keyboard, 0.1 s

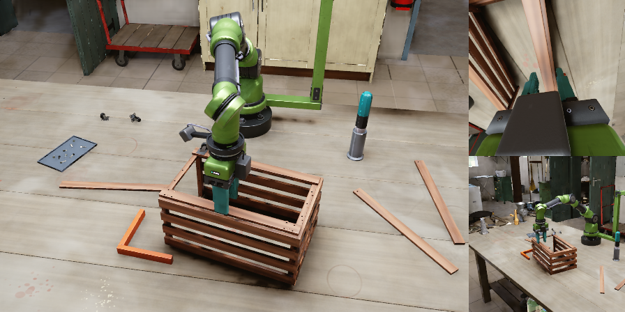R -23 625 669, -1 100 0, -37 0 -93, 38. Camera 805, -1 61 79, 100 1 0

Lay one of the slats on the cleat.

> a11 r6 w9 q1 z6
